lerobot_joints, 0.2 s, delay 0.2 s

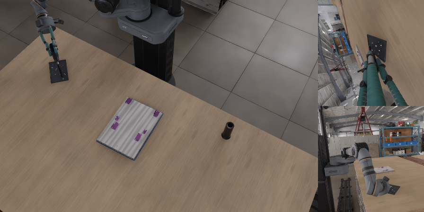R joints 45 30 73 78 14 104 -133, 444 -308 68, 55 74 -39, 24 -59 -77, 30. Torso joints 702. Base. Camera 1207 813 1475, -46 -27 -84, -52 85 2
{"j1.pos": 45.1, "j2.pos": 30.1, "j3.pos": 73.0, "j4.pos": 78.0, "j5.pos": 13.6, "j6.pos": 104.4, "j7.pos": -133.4, "grip.pos": 24, "t1.pos": 701.7, "forward.pos": 0.0, "left.pos": 0.0, "turn_left.pos": 0.0}

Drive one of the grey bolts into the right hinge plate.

{"j1.pos": 45.4, "j2.pos": 29.8, "j3.pos": 73.9, "j4.pos": 77.5, "j5.pos": 13.6, "j6.pos": 104.9, "j7.pos": -134.1, "grip.pos": 8, "t1.pos": 701.8, "forward.pos": 0.0, "left.pos": 0.2, "turn_left.pos": 0.0}
